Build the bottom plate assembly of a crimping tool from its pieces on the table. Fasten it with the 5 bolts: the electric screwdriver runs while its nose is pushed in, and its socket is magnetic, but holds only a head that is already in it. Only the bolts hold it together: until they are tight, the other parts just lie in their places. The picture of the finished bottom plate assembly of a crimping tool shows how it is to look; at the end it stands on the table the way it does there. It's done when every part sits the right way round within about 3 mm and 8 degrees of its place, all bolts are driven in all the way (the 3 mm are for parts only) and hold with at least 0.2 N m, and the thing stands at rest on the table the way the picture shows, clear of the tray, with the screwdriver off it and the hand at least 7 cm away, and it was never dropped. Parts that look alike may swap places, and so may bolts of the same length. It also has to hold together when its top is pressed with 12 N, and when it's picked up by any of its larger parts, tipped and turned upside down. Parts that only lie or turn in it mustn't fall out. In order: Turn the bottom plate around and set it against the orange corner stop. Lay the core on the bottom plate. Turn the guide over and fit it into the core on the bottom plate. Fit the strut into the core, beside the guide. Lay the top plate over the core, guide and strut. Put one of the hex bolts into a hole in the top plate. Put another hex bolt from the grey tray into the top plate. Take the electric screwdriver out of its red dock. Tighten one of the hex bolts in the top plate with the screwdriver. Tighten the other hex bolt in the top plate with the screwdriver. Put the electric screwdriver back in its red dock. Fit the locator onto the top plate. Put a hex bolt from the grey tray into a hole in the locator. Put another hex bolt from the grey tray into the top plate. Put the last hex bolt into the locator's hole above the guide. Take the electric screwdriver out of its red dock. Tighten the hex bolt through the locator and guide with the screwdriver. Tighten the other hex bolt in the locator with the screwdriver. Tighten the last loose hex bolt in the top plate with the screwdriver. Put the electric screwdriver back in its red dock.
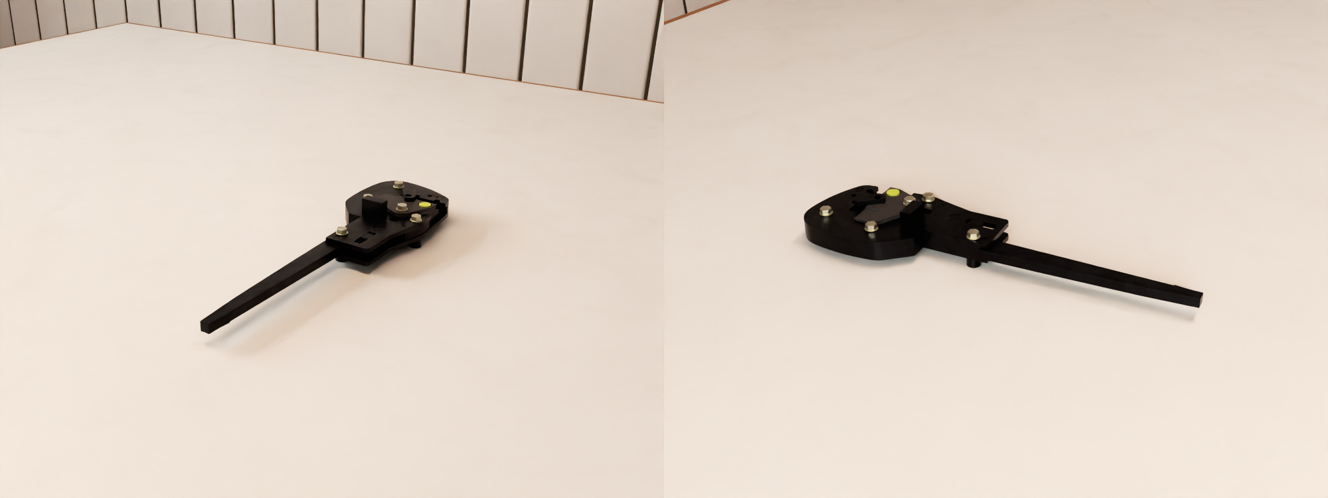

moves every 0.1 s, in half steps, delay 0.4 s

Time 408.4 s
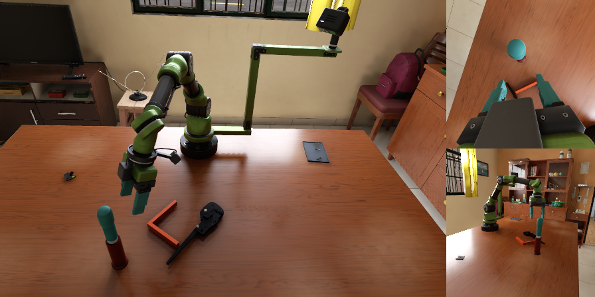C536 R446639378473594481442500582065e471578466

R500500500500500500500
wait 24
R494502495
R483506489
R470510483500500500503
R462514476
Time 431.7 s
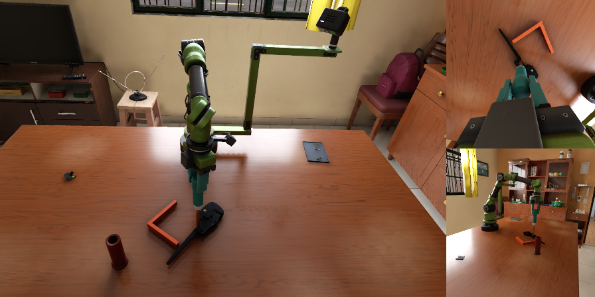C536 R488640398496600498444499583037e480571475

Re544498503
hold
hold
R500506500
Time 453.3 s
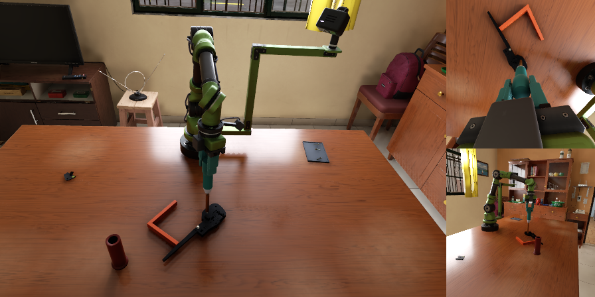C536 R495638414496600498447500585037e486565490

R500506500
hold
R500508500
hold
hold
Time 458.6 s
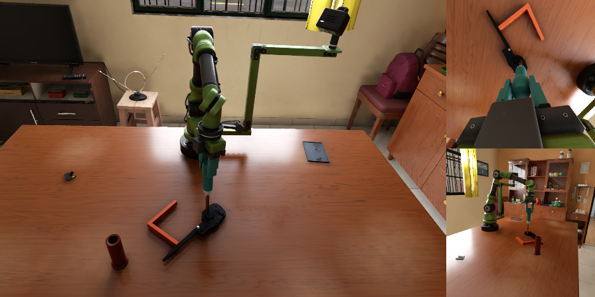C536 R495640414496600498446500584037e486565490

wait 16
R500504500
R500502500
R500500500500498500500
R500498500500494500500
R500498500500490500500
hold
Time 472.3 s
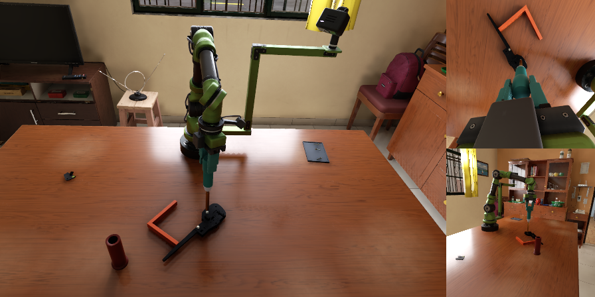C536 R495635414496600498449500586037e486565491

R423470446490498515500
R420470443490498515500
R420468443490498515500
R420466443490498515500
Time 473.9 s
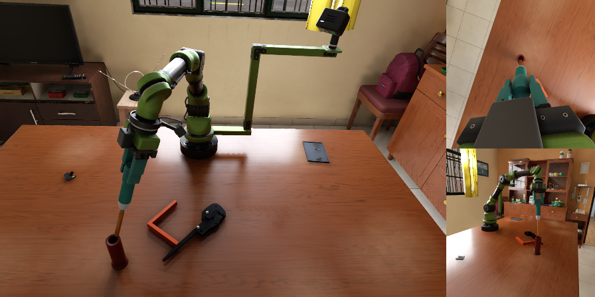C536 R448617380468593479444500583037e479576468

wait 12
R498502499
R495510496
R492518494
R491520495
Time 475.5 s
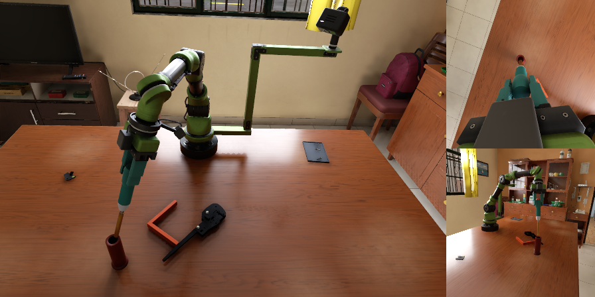C536 R448617380468593479444500583037e479576467

R491520495
R493522496
R493522496
R491520495
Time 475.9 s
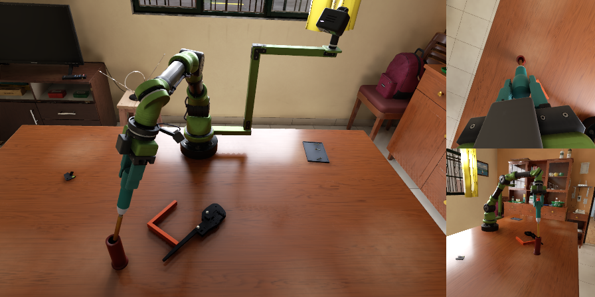C536 R447621379468593479444500583037e479577467

R488520490
R482514485
R474510481
R467508480
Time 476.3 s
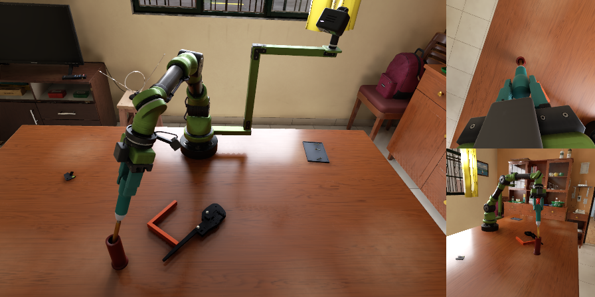C536 R445626378468593479444500583037e478577466

R465512479
R465510479
R465510479
R467510480
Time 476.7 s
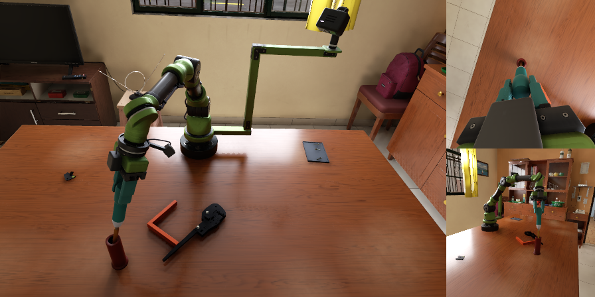C536 R441630375471594481444500583037e475581461

R469512482
R470516480
R473512483
R482508487
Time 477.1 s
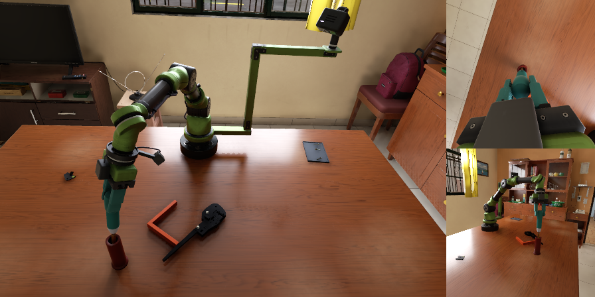C536 R435633371471594481444500583037e472586457

R491502492
R502500501
R506496505
hold
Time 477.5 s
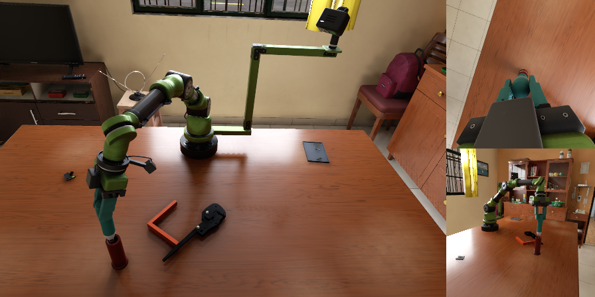C536 R431636368471594480444500583037e470589454

hold
R500496500
hold
hold
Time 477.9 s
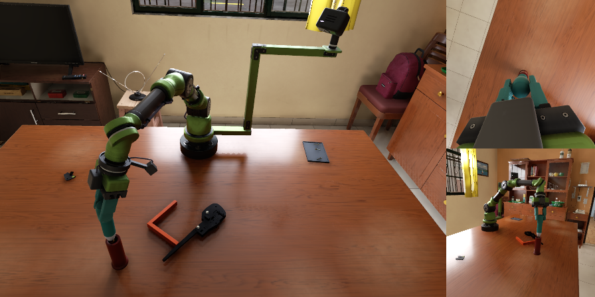C536 R432637369469593479444500583037e471588455

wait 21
R500498500
R503500500
R504502501
R504506501
R502508501
R502508501
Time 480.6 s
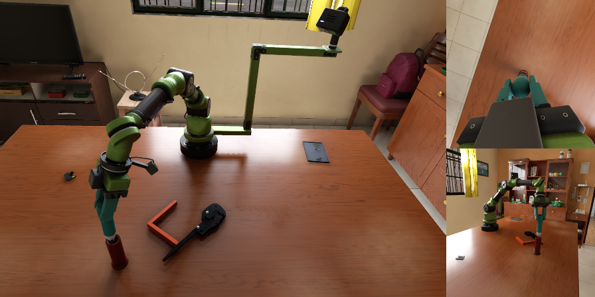C536 R432637369469593479444500583037e471587456

R500508500
R500508500
R502508501
R502506501
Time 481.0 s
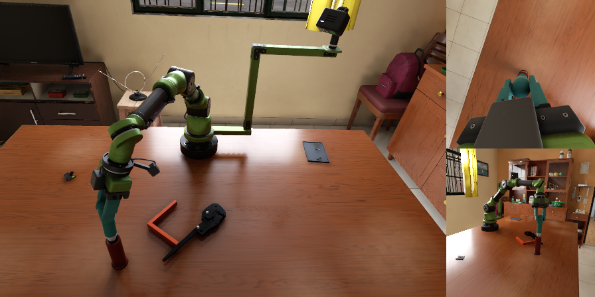C536 R432638369468592479444500583037e472587456

R501506498
R500508500
R500508500
R500508500
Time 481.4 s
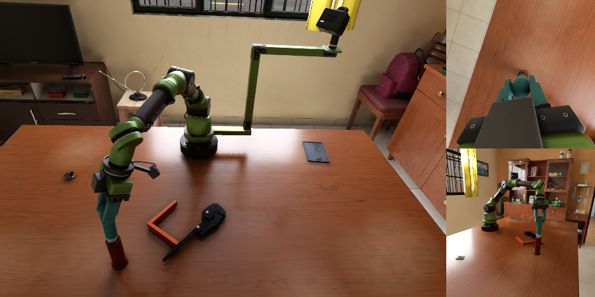C536 R432641369468592479444500583037e472587456

R500506500
R500498500
hold
hold
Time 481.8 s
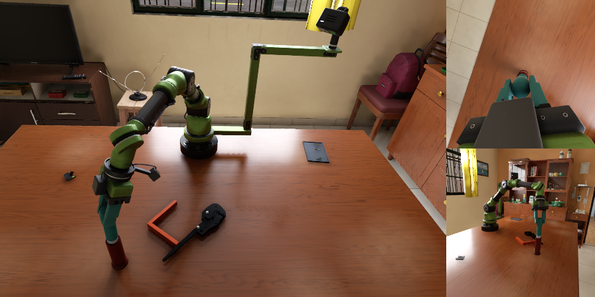C536 R432642369468592479444500583037e472587456

hold
hold
hold
hold
hold
R501500498500500500521
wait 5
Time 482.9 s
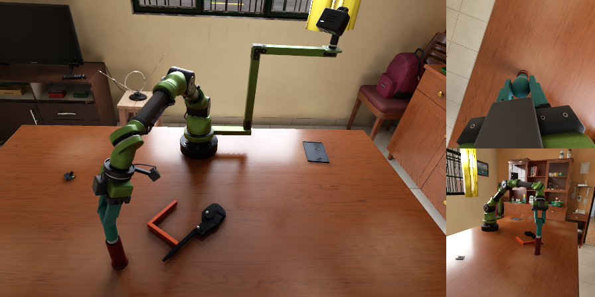C536 R432642369468592479444499583037e472587456

hold
hold
hold
hold
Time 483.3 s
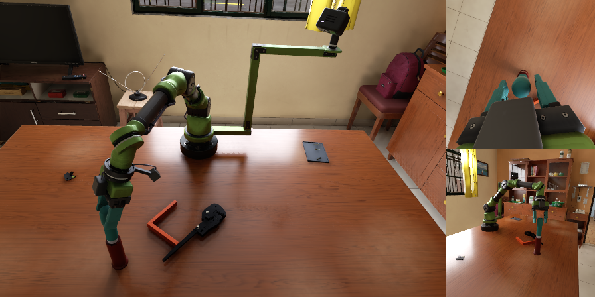C536 R432642369468592479444500583058e472587456

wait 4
R503498503500500500504
R514496509
R527490517500500500510
R541486526
R548482533500500500507
R551480535
R547482534500500500504
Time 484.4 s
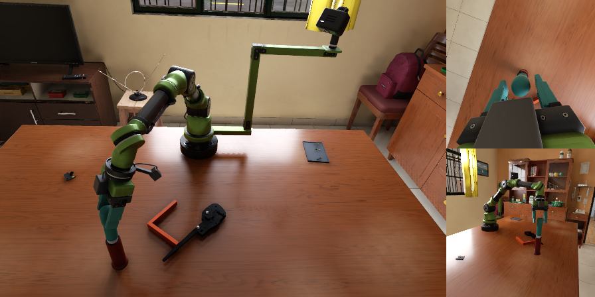C536 R434642370468592479444500583062e473586457

R541486529
R532488521
R523492514
R512496507
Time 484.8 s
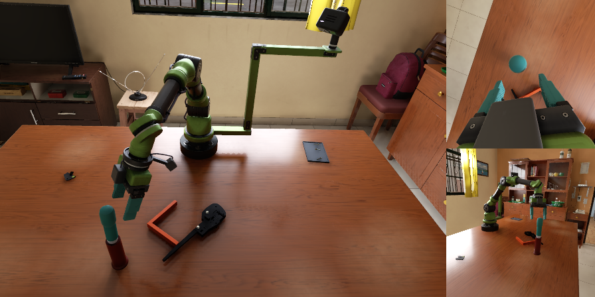C536 R445638377468592478444500583079e479577466

hold
R502500501500500500504
hold
hold
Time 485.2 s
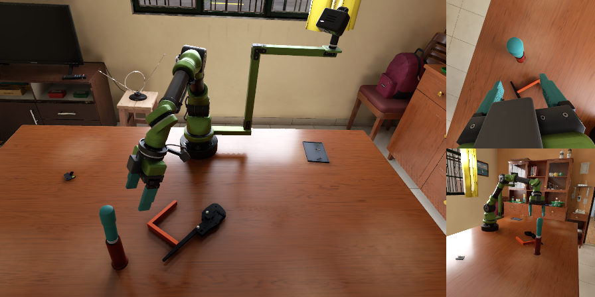C536 R450636381468592478444500583079e481574470

hold
R500500500500500500497
hold
hold
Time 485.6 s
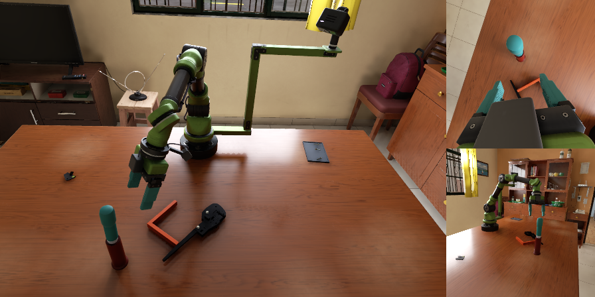C536 R451636381468592478444500583083e481574470

R500500500500500500507
hold
hold
hold
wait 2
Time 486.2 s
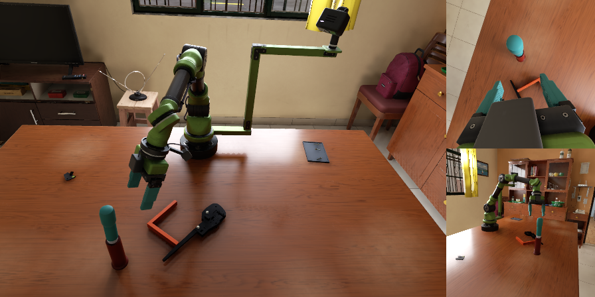C536 R451636381468592478444500583080e481574470

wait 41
R492504506501500498500
R482510516501498498500
R467520527503494497500
R453528541504492495500
R438536552505490494500
R430540559505490494500
R427542562506490492500
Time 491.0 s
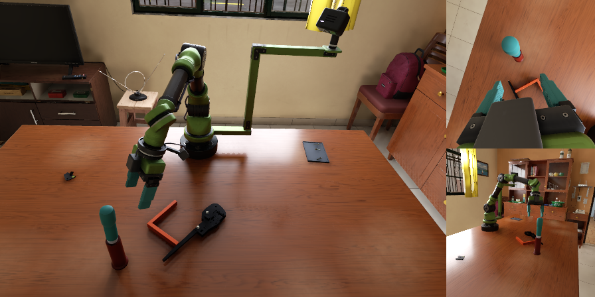C536 R449637384469593479443500582080e481574471

R430540562506488492497
R430540562505488494507
R432538563505490494490
R432538563508490494500
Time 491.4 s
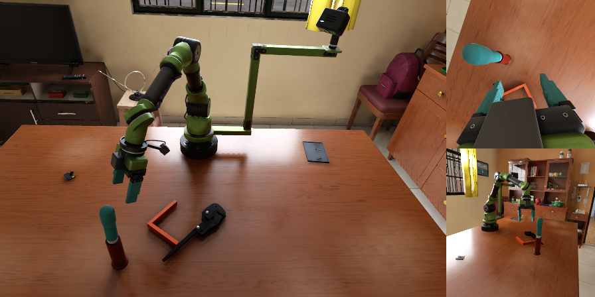C536 R433646397476595481437500577080e474570478

R430538562508488494500
R427540562507488495492
R426540561507490495492
R426540561507490495500
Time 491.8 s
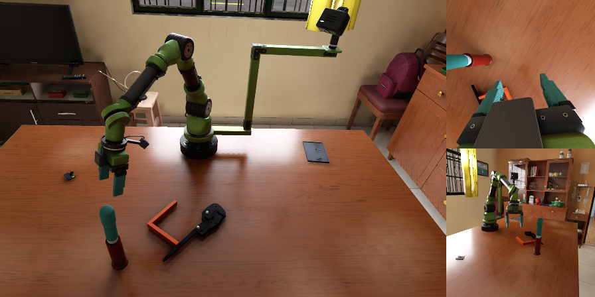C536 R418655410482597483430500572077e467570481

R427540562507488495497
R427540559507488495500
R427540559508488494500
R427540559508490494500
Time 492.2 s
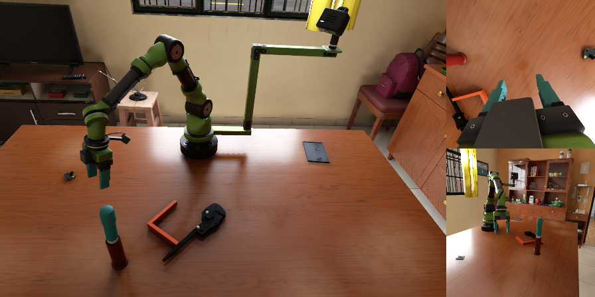C536 R404662422488598486425500566065e461572481

R427540559507490495500
R429540560507488495500e451536493
R429542563508488496503e457542483
R434540560507490498500e461544478
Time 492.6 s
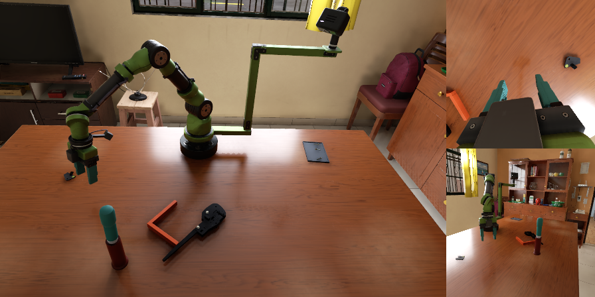C536 R387672437494599491419500559062e446578481

R438534555507490498500e464544481
R447526545505492497500e466542485
R456522537504494498496e473536488
R470518527503496500500
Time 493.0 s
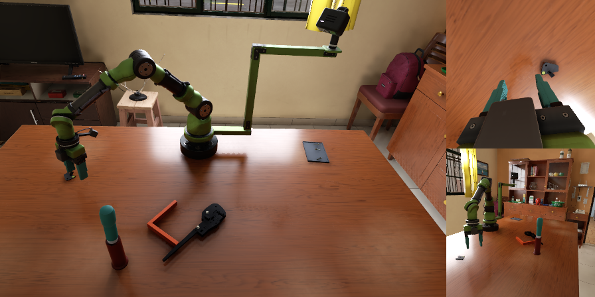C536 R372681450498600496414500552062e436587478

R480512517503496500500e488520493
R488506511503498500506
R495502503500500500515
R499500502500500500500
